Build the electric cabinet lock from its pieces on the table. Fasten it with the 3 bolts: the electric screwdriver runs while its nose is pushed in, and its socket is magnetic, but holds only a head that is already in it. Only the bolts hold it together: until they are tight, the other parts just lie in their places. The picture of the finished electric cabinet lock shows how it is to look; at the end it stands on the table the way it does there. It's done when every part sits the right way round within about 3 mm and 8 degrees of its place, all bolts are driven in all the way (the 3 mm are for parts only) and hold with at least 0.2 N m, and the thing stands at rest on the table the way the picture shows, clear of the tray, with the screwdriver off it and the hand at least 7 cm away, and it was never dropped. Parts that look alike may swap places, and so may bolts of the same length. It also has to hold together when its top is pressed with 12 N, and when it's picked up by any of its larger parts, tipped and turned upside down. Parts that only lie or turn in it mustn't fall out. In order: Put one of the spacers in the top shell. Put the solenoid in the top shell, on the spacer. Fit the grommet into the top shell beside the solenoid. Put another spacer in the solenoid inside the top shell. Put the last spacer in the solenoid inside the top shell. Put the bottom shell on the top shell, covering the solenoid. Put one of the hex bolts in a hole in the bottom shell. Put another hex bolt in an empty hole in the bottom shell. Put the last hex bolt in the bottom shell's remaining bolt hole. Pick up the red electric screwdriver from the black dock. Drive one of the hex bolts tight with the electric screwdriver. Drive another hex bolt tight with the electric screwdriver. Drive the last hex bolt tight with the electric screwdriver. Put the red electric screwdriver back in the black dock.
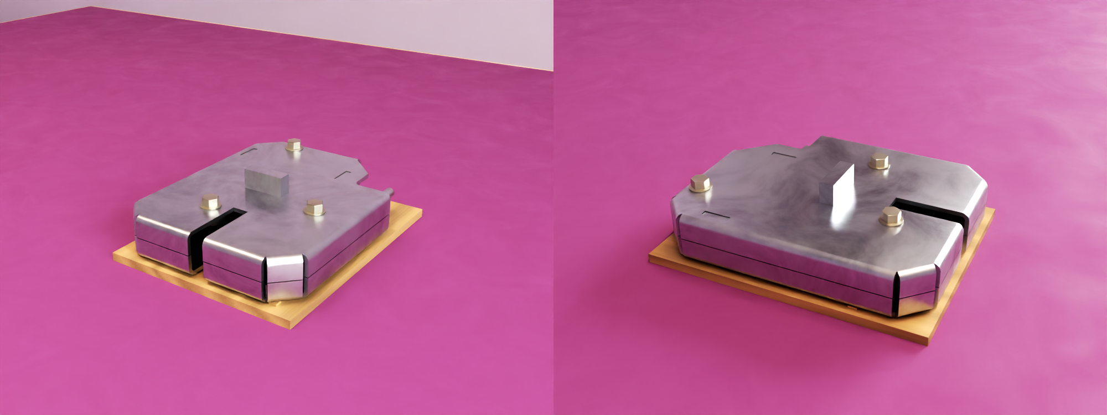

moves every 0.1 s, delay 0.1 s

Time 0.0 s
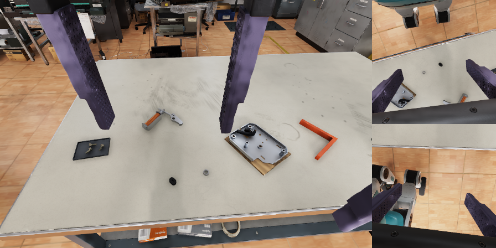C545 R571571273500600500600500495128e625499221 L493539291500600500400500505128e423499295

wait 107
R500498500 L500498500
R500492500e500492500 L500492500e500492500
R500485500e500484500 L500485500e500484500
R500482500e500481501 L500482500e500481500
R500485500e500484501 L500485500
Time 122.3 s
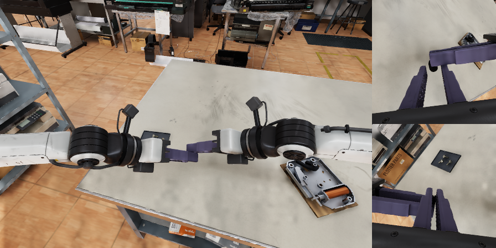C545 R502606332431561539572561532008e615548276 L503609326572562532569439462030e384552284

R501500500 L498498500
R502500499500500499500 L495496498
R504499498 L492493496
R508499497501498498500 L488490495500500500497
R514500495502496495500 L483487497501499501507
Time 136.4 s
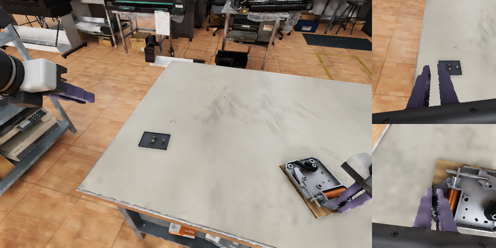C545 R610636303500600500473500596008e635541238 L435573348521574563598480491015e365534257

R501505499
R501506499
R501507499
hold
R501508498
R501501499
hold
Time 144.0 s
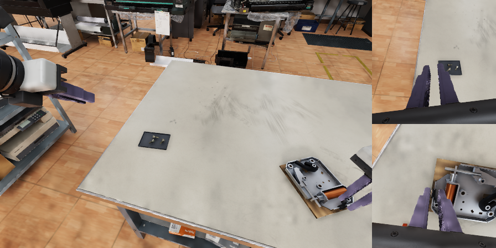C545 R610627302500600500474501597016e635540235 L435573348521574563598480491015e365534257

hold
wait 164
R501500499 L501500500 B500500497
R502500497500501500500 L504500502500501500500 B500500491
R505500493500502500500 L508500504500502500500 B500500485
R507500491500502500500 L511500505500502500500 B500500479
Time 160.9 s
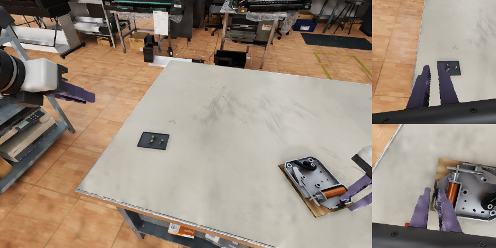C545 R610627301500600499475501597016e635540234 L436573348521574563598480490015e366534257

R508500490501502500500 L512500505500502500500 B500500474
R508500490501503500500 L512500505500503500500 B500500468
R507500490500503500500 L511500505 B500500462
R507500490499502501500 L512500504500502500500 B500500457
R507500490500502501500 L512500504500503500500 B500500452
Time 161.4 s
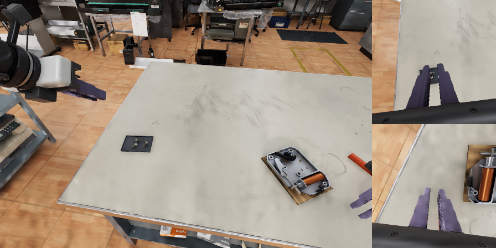C545 R614627296500600500480500598016e636540227 L442573351524574562597480486015e368533263

R507500490500502500500 L511500504500503500500 B500500447
R506500491500502499500 L510500504500502500500 B500500443
R506500492500502500500 L511500504500502500500 B500500439
R505500492500502500500 L510499503501502500500 B500500434
R505501491500502500500 L509499503501502500500 B500500430
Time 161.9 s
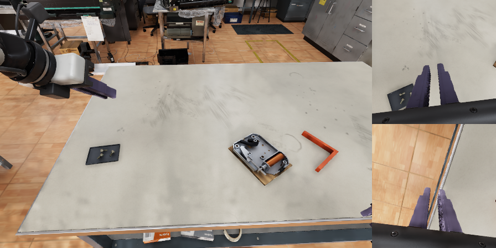C545 R618627290500600500484500599016e636539216 L449573354527575561596480481015e373532272

R504500492500502500500 L508500503 B500500428
R504500494499502500500 L507500502500501500500 B500500425
R503500495 L506500502500502500500 B500500423
R503500494500501500500 L506499502 B500500421
R503500495 L505499501 B500500419
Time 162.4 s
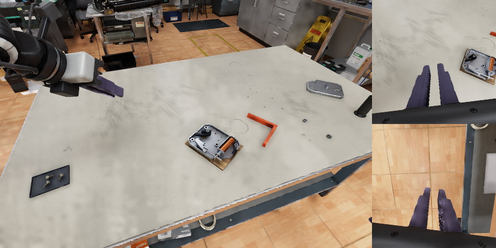C545 R620627287500600500487500599016e636539211 L453573355529575560596480478015e375532276

R502500496500501500500 L504500501500501500500 B500500418
R501500497 L503500501 B500500417
R501500498 L502500501 B500500417
B500500418
B500500418
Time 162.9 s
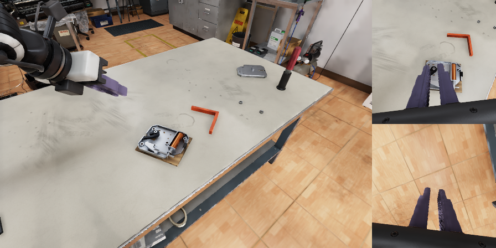C545 R621627285500600500488500599016e635539210 L455573356530575559595480477015e376532277

R500500501 L499500499 B500500419
R499500502 L499500499 B500500421
R498500503 L497500499 B500500423
R498500503 L496500499501499500500 B500500425
R498500504500499500500 L495499498 B500500428
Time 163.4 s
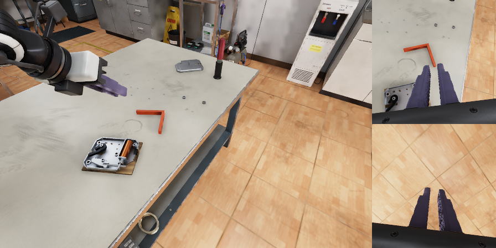C545 R621627286500600500488500599016e635539215 L454573355530575559595481477015e373532273

R497500505500498500500 L495500498500499500500 B500500431
R497500505 L494500498500499500500 B500500435
R497500506500499500500 L492500498500498500500 B500500439
R496500507500498500500 L491500497500498500500 B500500443
R495500508 L492500497500498500500 B500500447
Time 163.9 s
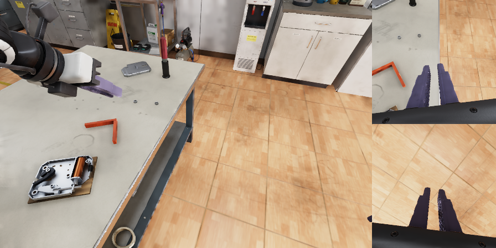C545 R619627289500600500485500599016e636539216 L451573354528574561596481480015e372533272

R495500508500498500500 L491500497500498500500 B500500452
R494500508500498500500 L489500496500498500500 B500500458
R493500509500498500500 L489500495500498500500 B500500463
R494499510500498500500 L489500496500498500500 B500500468
R494500510500497500500 L489500496500498500500 B500500474
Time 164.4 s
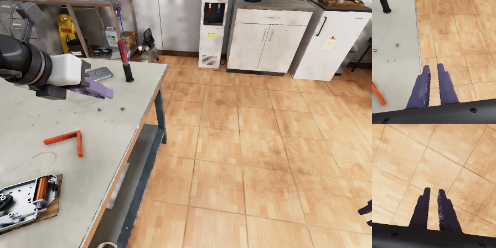C545 R616627293500600500482500598016e636539224 L446573352526574562597481483015e369533266

R493500510500497499500 L488501495500497500500 B500500480
R492500510500498499500 L488501495500497500500 B500500486
R493500510500498500500 L488500495500498500500 B500500491
R493500510500497500500 L488500495500498500500
R493500509500497500500 L489500495500497500500 B504500500
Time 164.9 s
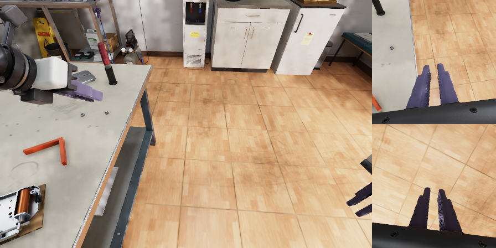C545 R612627299500600500477500597016e636540230 L439573350523574563597481488015e367534260

R494500507 L491500496 B511500501
R496500505 L495500499 B518500500
L498501501 B524500499
R500500501500499500500 B529500500
B535500500
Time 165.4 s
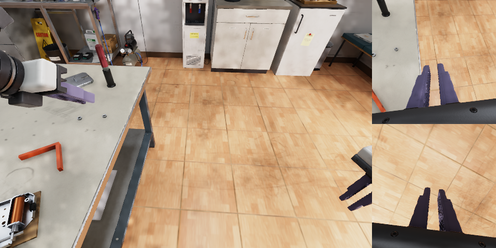C545 R610627302500600500475500597016e635540236 L435573348521574564598481490015e365535259

B541500500
B546500499
B550500500
B555500500
B559500500
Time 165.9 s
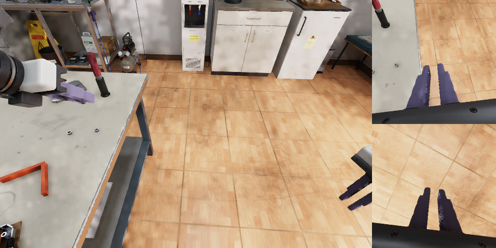C545 R610627302500600500474500597016e635540238 L435573348521574564598481490015e365535260

B562500499
R500501500 B565500499
B567500500
B569500500
B570500500
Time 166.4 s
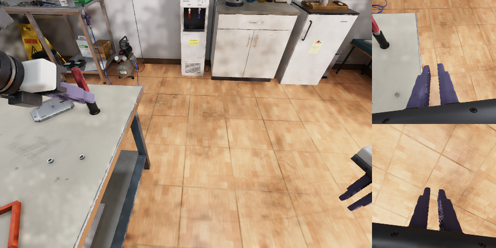C545 R610627302500600500474500597016e636540238 L435573348521574563598481490015e365535261

B571500499
B571500499
B570500500
B569500500
B567500500
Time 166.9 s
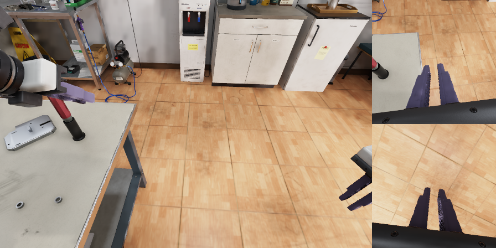C545 R610627302500600500474500597016e635540234 L435573348521574563598481490015e365535257

B565500500
B562500499
R501500499 L501500500 B558500499
B554500500
R500499500 L499499499 B550500500
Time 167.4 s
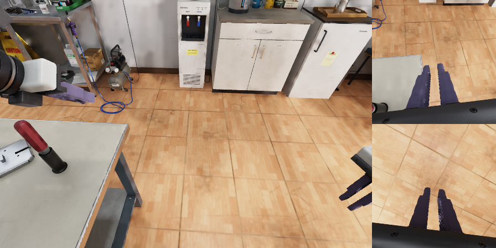C545 R610627302500600500474500597016e635540237 L435573348521574563598481490015e365534260

B545500500
R499500500 B540500500
B535500500
B529500500
B523500500
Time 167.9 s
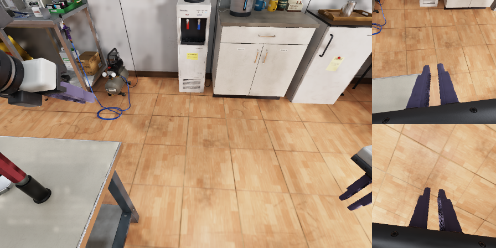C545 R610627302500600500474500597016e635540236 L435573348521574563598481490015e365534258

B517500499
B510500499
B504500501
R500499500 L499500498500499500500 B500500504
R498499503 L496500497 B499500510
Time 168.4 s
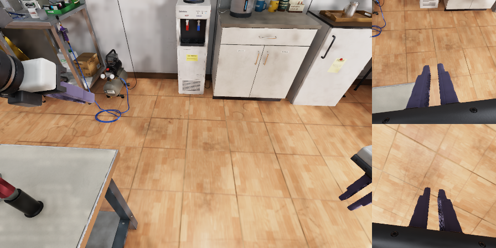C545 R610627302500600500474500597016e635540234 L435573348521574563598481490015e365535257

R494500508500498500500 L492500496500498500500 B500500518
R491500511500497500500e498497515 L487500495500497500500 B501500525
R490500512500497500500 L485501494500497500500 B501500532
R490500512500497500500 L486501492500497500500 B500500538
R490500510500497500500 L487500492500497500500 B500500544
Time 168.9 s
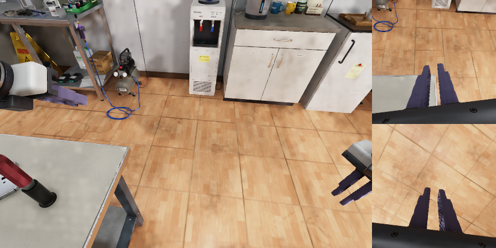C545 R606628307500600500470500595016e633540244 L429574345518574564598481495015e362536248

R491499510500497500500 L487499493500497500500 B500500550
R491500510500497500500 L488500493500497500500 B500500556
R491500510500497500500 L488500493500498500500 B500500562
R491500509 L488500494500498500500 B500500566
R492500508501498500500 L490500494500498500500 B500500570
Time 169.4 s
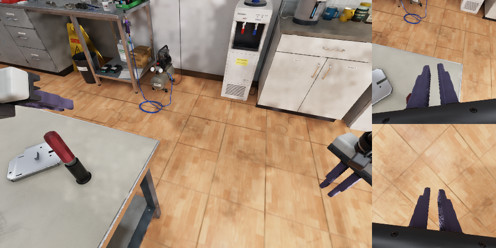C545 R601628312500600499465501594016e632540247 L423573341515574565598481500015e362536244

R494500507501498500500 L493500495500498500500 B500500573
R494499506500498500500 L493500495500498500500 B500500576
R495499505 L493500496499498500500 B500500579
R496500504500499500500 L495500497 B500500580
R496500503 L496500498500499500500 B500500581
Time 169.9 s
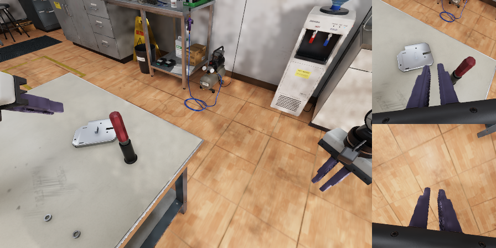C545 R598628316500600499462501592016e631541252 L418574339512575566598481504015e361537240

R497500502 L497500498 B500500581
B500500581
B500500580
R501500500 B500500579
R502500499 L502500501 B500500577
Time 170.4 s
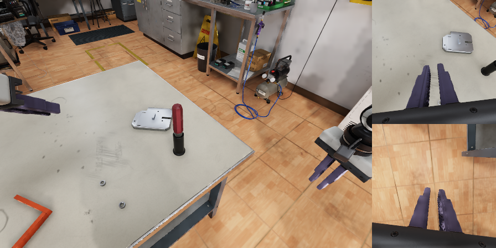C545 R596628317500600499461501592016e630541253 L417574338512574566598480505015e361537238

R503500497 L504500502500501500500 B500500573
R504500495501501500500 L505500503 B500500570
R505500495 L506500504500501500500 B500500566
R506500495500502500500 L507500505500502500500 B500500561
R507500494 L508500506500502500500 B500500556
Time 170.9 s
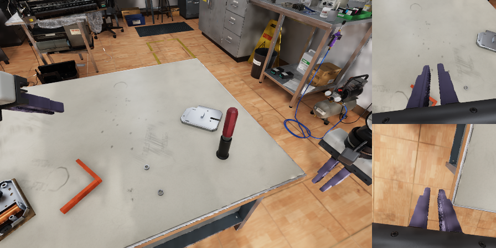C545 R598628315500600500462500593016e631541253 L420574339513574566598480503015e361537238

R508500492500502500500 L509500506500502500500 B500500551
R508500491500502500500 L510500505500502500500 B500500545
R508500491500503500500 L511500506500502500500 B500500538
R509500491500503500500 L512500507500502500500 B500500532
R510500490500503500500 L513500507500503500500 B500500525
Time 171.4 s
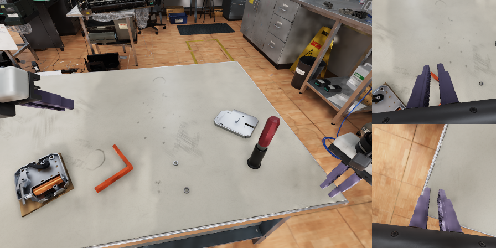C545 R602628311500600500466500594016e633541246 L425574342516574565598480499015e362536246

R509500489500503500500 L513500507500503500500 B500500518
R510501488500503500500 L514500507500503500500 B500500511
R510501488500503500500 L515500507500503501500
R509500489500503500500 L514500507500503501500e504495513
R507500491 L510500505500502500500
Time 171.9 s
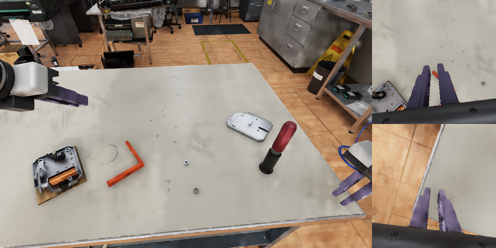C545 R608628305500600500472500596016e635540238 L432574346519575564598481493015e364536254

R504500495500501500500 L505499503
R502500498 L502500501500501500500
hold
hold
hold
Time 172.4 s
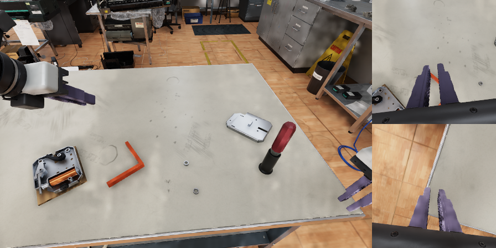C545 R610628302500600500474500597016e635540235 L435574348521575563598481491015e365535257

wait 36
R500499500 L501501500500500500507
R499495503501500500500 L504503500499501501500
R499490506502500501500 L509506499498502502513
R498482510504500501500 L514510499496502503500
R497475515505500501500 L520514499494503505517
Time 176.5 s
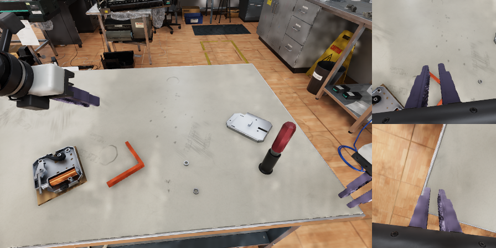C545 R609624305499600504474496596016e635540234 L439577348520577560598483489028e367535261

R495467520506500501500 L528519498493505507500
R495461525508500502500 L533523498492507507506
R494458527509500502500 L535525498491507507500
R494457528510500502500 L537527497490507508504e532497540
R494457530510500502500e499494506 L538528497490508508500
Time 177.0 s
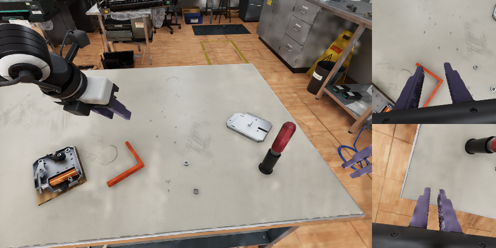C545 R607604317496598517474482595016e635538235 L455588347515587546598493480046e377534278

R495458530510500503500 L537528498490508507500
R495459531510500503500 L536529498490508506500
R494463528509500502500 L535530497490508506500
R495468524509500502500 L535528497491508505500
R497475519507500501500 L534529497491508505500
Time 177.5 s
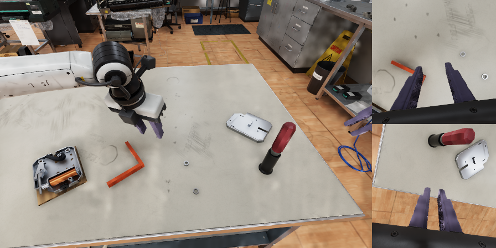C545 R604582333492593535475464590016e634535240 L475604345508596526594501466046e398535297

R497483513505500501500 L534530497490508505500
R498490509503500501500 L534531498490508504500
L531531498492508503500
R500499501501500500500 L528530498493507503500
L523527499494505503500
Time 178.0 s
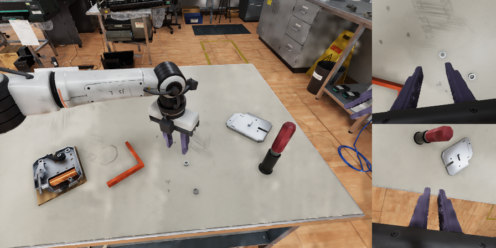C545 R603576338491591541476458587016e634534242 L495623343502600506587501451046e428545307

L518524500495504502500
L511519500
L506514499499501500500
L502509500
L500506500
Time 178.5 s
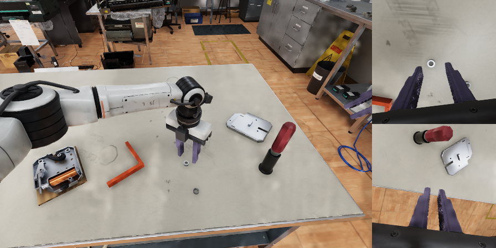C545 R603576338491591541476458587016e634534242 L501632343499600500585500447046e437550307

L499503500
L500501500
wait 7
L499501501500500500484
L498503501
L498506501
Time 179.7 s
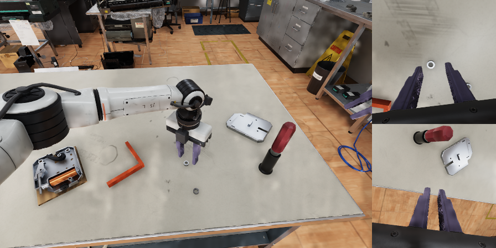C545 R603576338491591541476458587016e634534242 L500634343500600500585500447046e437551307

L498509502
L498512502
L498514501
L499513500
L500512501
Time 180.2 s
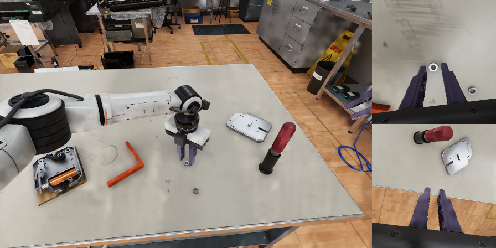C545 R603576338491591541476458587016e634534242 L499639344500600500585500447030e438554306

L500510500
L500506500
L500503500
hold
hold
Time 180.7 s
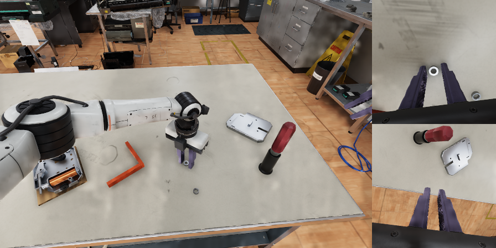C545 R603576338491591541476458587016e634534242 L499644344500600500585500447030e439556306

L500500500500501500470
hold
hold
hold
hold
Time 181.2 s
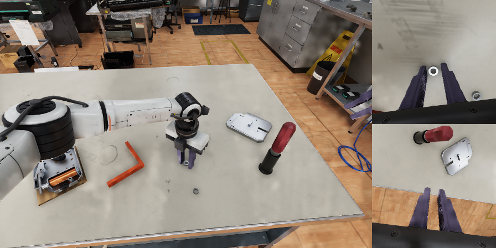C545 R603576338491591541476458587016e634534242 L499644344500600500584500446020e439556305

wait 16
L500499500
L500497500
L500495501
L499491501500499500500
L498486500
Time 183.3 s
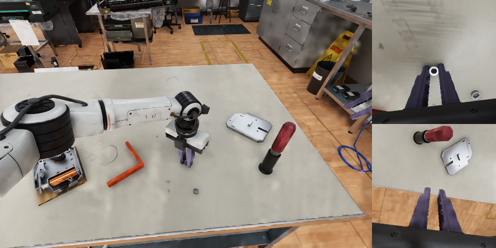C545 R603576338491591541476458587016e634534242 L499643344500600500584500446018e438556306

L493483500500498500500
L487483500500495500500
L479485500499492500500
L470487500499489500500
L462490501500487500500
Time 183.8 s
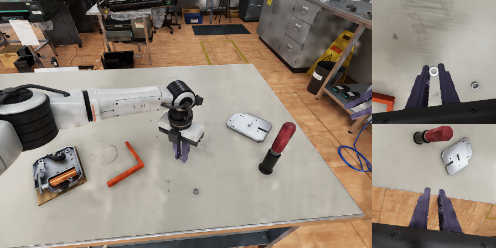C545 R603576338491591541476458587016e634534242 L492633344500600500589500455018e427550306

L456494501500485500500
L453495501499483500500
L452495501499483500500
L452494500500483500500
L452494500500482501500
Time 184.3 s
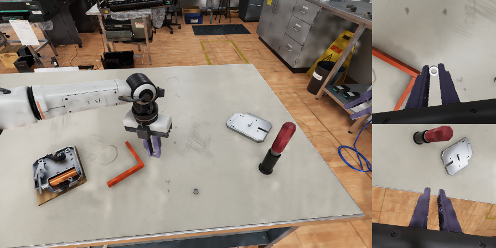C545 R603576338491591541476458587016e634534242 L469630345500600500598500481018e410548302

L452494501499483501500
L453495501499483500500
L452496501500483500500
L451496501500483501500
L452497501499483501500
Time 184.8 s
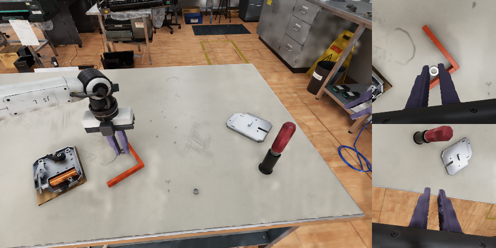C545 R603576338491591541476458587016e634534242 L440627346500600500598500518018e389545290

L452497501500482500500
L451498501500482500500
L451499501500483500500e483495483
Re500497500 L451500501500483501500
L451500501500483501500
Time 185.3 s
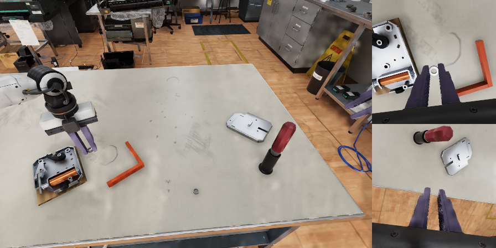C545 R603575338491591541476458587016e634534242 L415625346500600500588500547018e380544282

L454503501500484500500
L458506501500485500500
L466507501500487501500
L474509500500490501500
L483510500500494501500
